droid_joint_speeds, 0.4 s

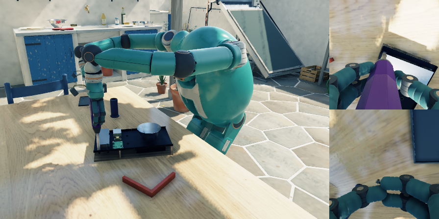R joints 67 80 -48 78 114 -81 126, 514 -371 90, -5 45 -89, -44 -81 -38, 0, tips 0 -6 129, 12 4 130, -12 4 130. L joints 107 42 -68 56 -94 94 -55, 651 159 172, 4 2 -100, -4 -100 -2, 22, tips 0 19 145, 12 -21 146, -12 -19 146. Torso joints 422. Base. Camera 892 1031 590, -48 -78 -39, -86 52 1

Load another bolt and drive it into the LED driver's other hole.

[-0.14, -0.32, 0.24, -0.03, 0.41, 0.18, -0.78, 1.00, 0.000, 0.000, 0.000, 0.000, 0.000, 0.000, 0.000, -0.003, 0.000, -0.02, -0.01, -0.01, -0.01, 0.00, -0.01, -0.01, 0.94, 0.000, 0.000, 0.000, 0.000, 0.000, 0.000, 0.000, 0.000, 0.000, 0.004, 0.000, 0.000, 0.000]
